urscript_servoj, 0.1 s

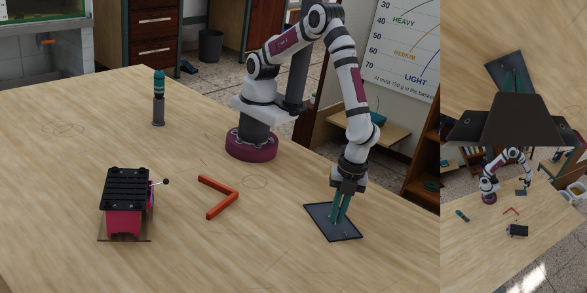R joints -73 44 97 -12 46 26, 125 403 40, -1 -3 -100, 58 -82 2, 6. Camera 973 785 699, -63 -60 -49, -72 68 9
servoj([-1.2725, 0.7752, 1.6952, -0.2143, 0.8064, 0.4497])
rq_move(236)

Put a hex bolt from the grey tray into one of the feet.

servoj([-1.2037, 0.7680, 1.5828, -0.3337, 1.0855, 0.2284])
rq_move(255)
